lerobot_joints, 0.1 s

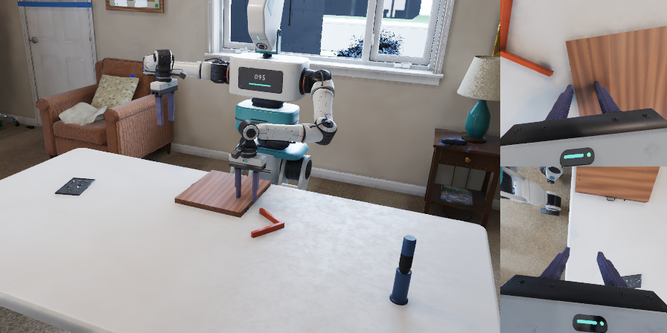R joints 97 69 -79 116 -80 105 -42, 385 -322 233, 0 1 -100, 100 0 0, 68. L joints 63 21 -66 78 -117 97 52, 522 115 34, -1 0 -100, 2 -100 0, 53. Torso joints 328. Base. Camera 1922 715 767, -86 -36 -37, -40 92 3
{"right_j1.pos": 96.8, "right_j2.pos": 69.2, "right_j3.pos": -78.6, "right_j4.pos": 115.6, "right_j5.pos": -79.8, "right_j6.pos": 104.5, "right_j7.pos": -41.8, "right_grip.pos": 53, "left_j1.pos": 63.3, "left_j2.pos": 20.8, "left_j3.pos": -66.4, "left_j4.pos": 78.0, "left_j5.pos": -116.9, "left_j6.pos": 97.0, "left_j7.pos": 51.7, "left_grip.pos": 41, "t1.pos": 327.6, "forward.pos": 0.0, "left.pos": 0.0, "turn_left.pos": 0.0}

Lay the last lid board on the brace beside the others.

{"right_j1.pos": 96.8, "right_j2.pos": 69.2, "right_j3.pos": -78.6, "right_j4.pos": 115.6, "right_j5.pos": -79.8, "right_j6.pos": 104.5, "right_j7.pos": -41.8, "right_grip.pos": 53, "left_j1.pos": 63.6, "left_j2.pos": 21.0, "left_j3.pos": -66.3, "left_j4.pos": 78.4, "left_j5.pos": -116.7, "left_j6.pos": 97.4, "left_j7.pos": 51.8, "left_grip.pos": 12, "t1.pos": 327.6, "forward.pos": 0.0, "left.pos": 0.0, "turn_left.pos": 0.0}
